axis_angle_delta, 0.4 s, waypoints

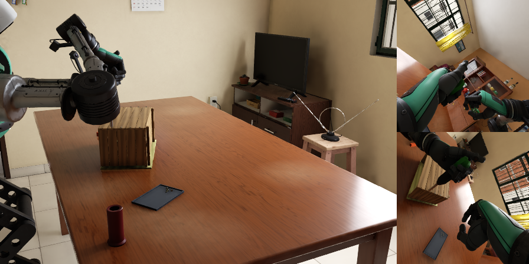R 421 -15 330, 20 -21 -96, 77 64 2, 0, tips 17 37 106, 18 57 108, 7 44 74, -10 40 66, -21 40 59. L 437 101 374, -9 -97 22, -99 5 -15, 0, tips 66 -95 79, 21 -37 81, 6 -28 70, -11 -29 70, -29 -43 75. Base. Camera 156 -1243 582, 39 87 -30, 91 -41 0

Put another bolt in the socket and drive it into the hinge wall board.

right position: 0.4 -0.3 -0.8; rotation: 0.34 -0.15 -0.93 2.7; thumb: 0.0 0.0 0.0; index: 0.0 0.0 0.0; middle: 0.0 0.0 0.0; ring: 0.0 0.0 0.0; little: 0.0 0.0 0.0
left position: 0.1 0.1 -0.2; rotation: 0.91 -0.41 0.10 0.1; thumb: -0.2 -0.1 0.1; index: 0.0 0.0 -0.2; middle: 0.0 -0.2 -0.5; ring: 0.0 -0.1 -0.4; little: 0.0 0.0 -0.1
base: 0.0 0.0 0.0
